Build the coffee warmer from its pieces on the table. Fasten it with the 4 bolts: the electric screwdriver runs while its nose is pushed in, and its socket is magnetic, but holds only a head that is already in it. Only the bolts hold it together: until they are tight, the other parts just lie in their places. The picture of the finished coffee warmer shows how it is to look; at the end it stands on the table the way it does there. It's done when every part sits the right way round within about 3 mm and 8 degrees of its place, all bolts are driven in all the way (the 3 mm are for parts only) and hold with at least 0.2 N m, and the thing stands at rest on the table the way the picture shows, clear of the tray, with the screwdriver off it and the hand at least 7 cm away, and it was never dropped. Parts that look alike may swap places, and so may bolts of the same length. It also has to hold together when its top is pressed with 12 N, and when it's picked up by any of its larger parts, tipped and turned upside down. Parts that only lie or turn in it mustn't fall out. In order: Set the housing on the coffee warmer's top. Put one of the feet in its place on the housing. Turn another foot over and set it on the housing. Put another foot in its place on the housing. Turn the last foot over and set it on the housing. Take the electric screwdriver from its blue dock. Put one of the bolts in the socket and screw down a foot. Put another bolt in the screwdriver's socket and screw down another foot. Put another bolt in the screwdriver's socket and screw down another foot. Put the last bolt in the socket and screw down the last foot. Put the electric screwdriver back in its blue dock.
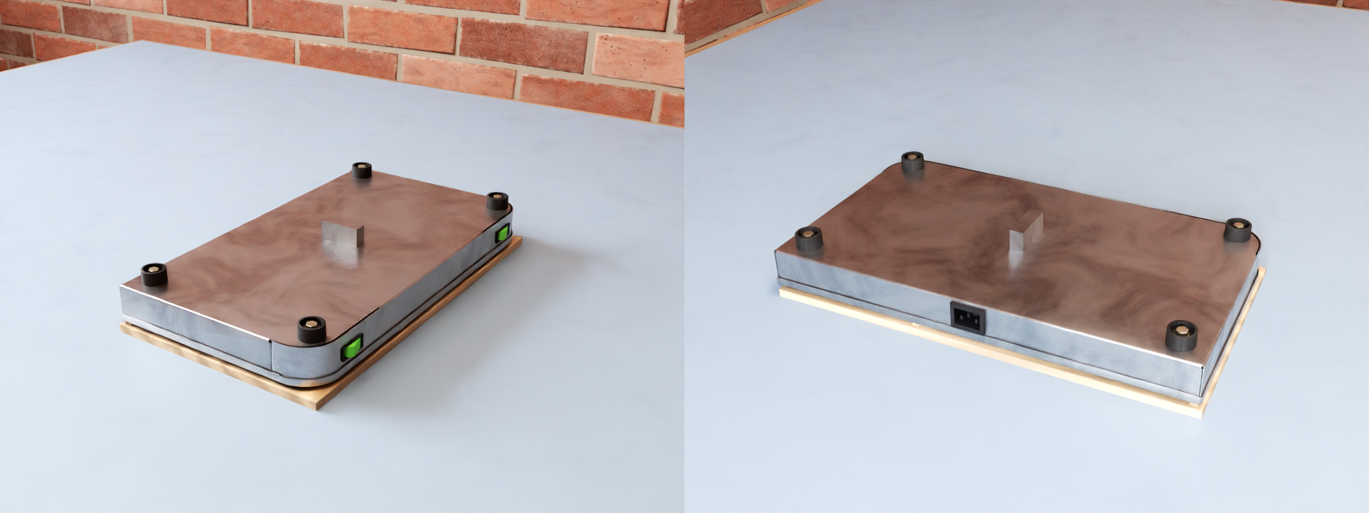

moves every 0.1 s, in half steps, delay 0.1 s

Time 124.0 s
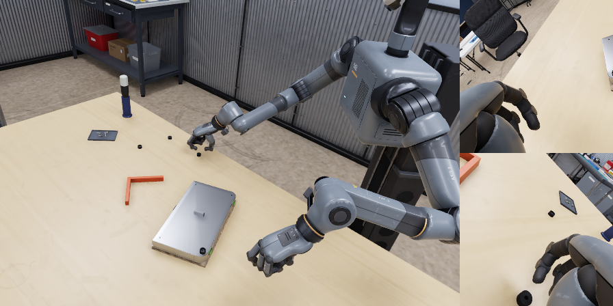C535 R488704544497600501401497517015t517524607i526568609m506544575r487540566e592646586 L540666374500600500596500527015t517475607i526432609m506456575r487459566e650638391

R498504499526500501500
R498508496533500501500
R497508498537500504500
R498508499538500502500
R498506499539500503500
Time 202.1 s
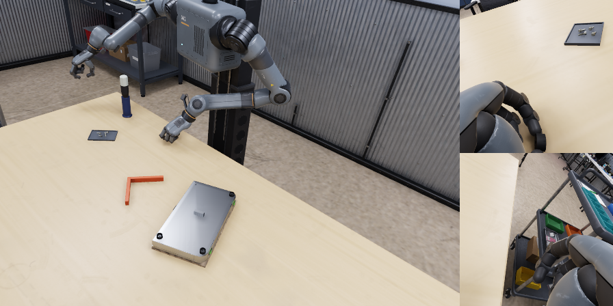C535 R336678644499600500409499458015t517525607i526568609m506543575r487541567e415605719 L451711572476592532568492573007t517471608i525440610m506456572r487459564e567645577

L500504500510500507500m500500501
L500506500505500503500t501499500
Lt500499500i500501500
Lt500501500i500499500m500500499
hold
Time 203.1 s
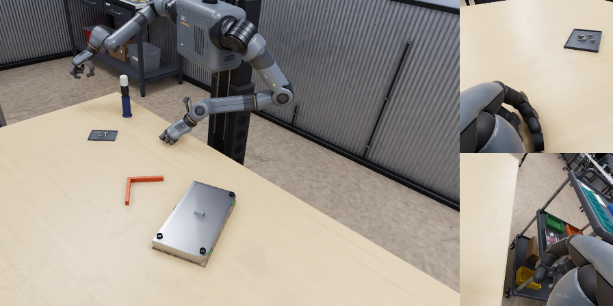C535 R336678644499600500409499458015t517525607i526568609m506543575r487541567e415605719 L451712572471587541568489572013t517475608i525436610m506456572r487459565e569644574

Li500498499m500500502
Li500499499r500500502
Lm500500501r500500502
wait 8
L498502499500500500500
L498500499493500495500
L499498502487500491500
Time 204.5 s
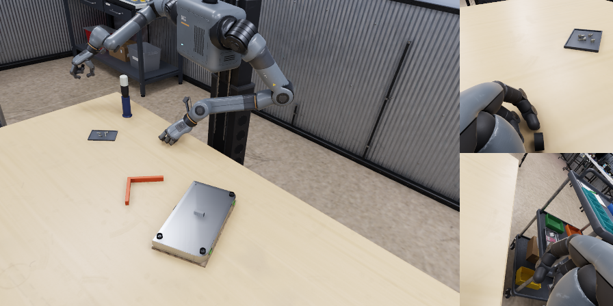C535 R336678644499600500409499458015t517525607i526568609m506543575r487541567e415605719 L451712572471587540568489573016t517476608i526432609m506456575r487460567e569645575

L497498505479500485500
L497496505474500482500r500500499
L495496504469500481500
L495496504468500480500
L495496504469500478500
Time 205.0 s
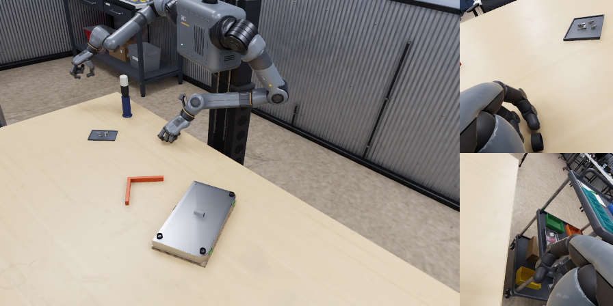C535 R336678644499600500409499458015t517525607i526568609m506543575r487541567e415605719 L451712572484596522567495574016t517476608i526432609m506456575r487460567e564647581

L497496505471500479500e467518516
L497498505471500479500
L498498503468500480500
L498498503469502478500
L498498503469502478500e463520501
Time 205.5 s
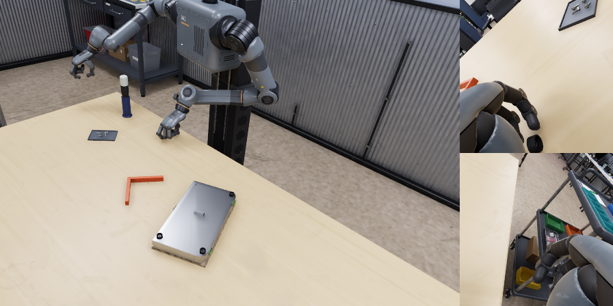C535 R336678644499600500409499458015t517525607i526568609m506543575r487541567e415605719 L451711572503600493567503575016t517476608i526432609m506456575r487460567e555652587

L499498502471500479500e460524484
L500498500469500481500
L500500500469500478500
L499500502469500478500
L498500503471500479500
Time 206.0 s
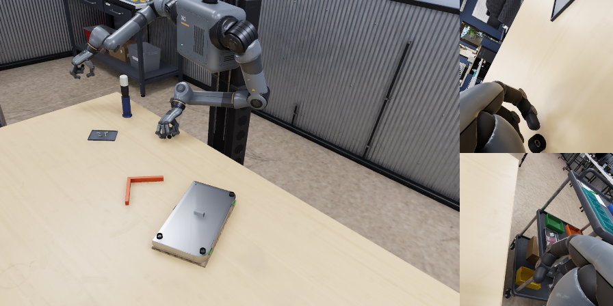C535 R336678643499600500409499458015t517525607i526568609m506543575r487541567e415605719 L452710571522591465568512572016t517476608i526432609m506456575r487460567e545657587

L498502503471500479500
L499504502471500479500
L498502499471500479500
L497502500475500483500
L499502502482500490500
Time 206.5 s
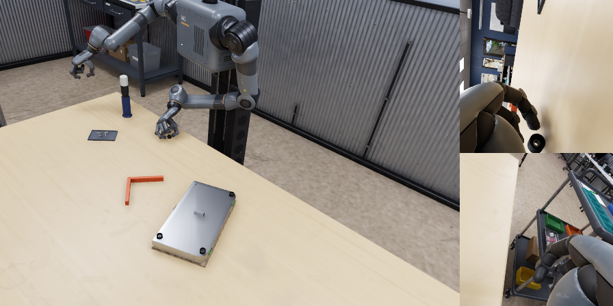C535 R336678644499600500409499458015t517525607i526568609m506543575r487541567e415605719 L452710571538572441571518568016t517476608i526432609m506456575r487460567e534659589

L500500500490500493500
hold
L500500500500500500500
Lt501498500i500501500
Lt501495500i500505500
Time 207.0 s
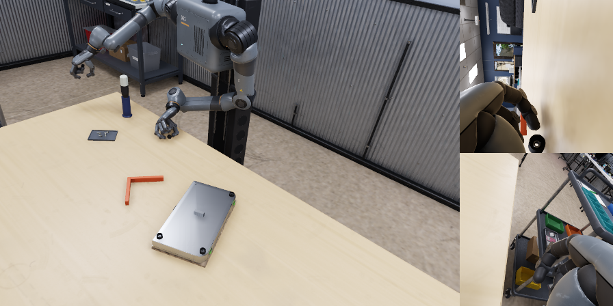C535 R336678644499600500409499458015t517525607i526568609m506543575r487541567e415605719 L452709571542564436572520566016t517476608i526432609m506456575r487460567e531660590

Lt500495500
Li500505500
Li500504500
Lt500499500
Lt500498500
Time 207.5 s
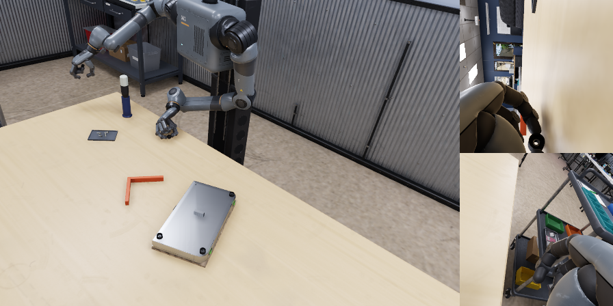C535 R336678644499600500409499458015t517525607i526568609m506543575r487541567e415605719 L452709571541564436572520566007t517471608i525438609m506456575r487460567e531660589

Lt500501499
Lt501499499i500503499m500500499r500500499
Lt501497498i500505498m500500497r500500497
Lt501495498i500505497
L501498498507500505500t501494498i500506497m500500497r500500497
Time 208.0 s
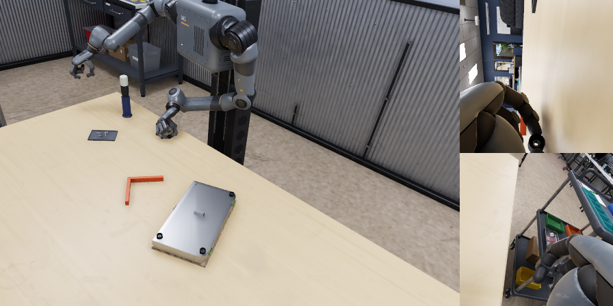C535 R336678644499600500409499458015t517525607i526568609m506543575r487541567e415605719 L452709571541564436572520566006t517470607i525440609m506456573r487460565e531660589

L501496498515500510500m500500497r500500497
L501494498523500516500m500500497r500500497
L501492498528500520500m500500497r500500497e537494489
L504494498532500520500t500496499m500500497r500500497
L502496497532500520500i499505498m500500497
